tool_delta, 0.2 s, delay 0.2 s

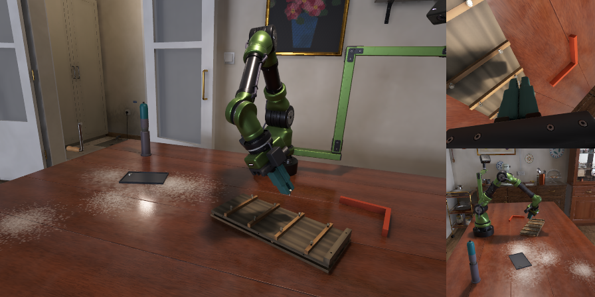R 164 273 620, 55 84 3, 70 -48 53, 6. Camera 371, 1 27 96, 100 -3 0

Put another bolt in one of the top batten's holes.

R425517555520476470494
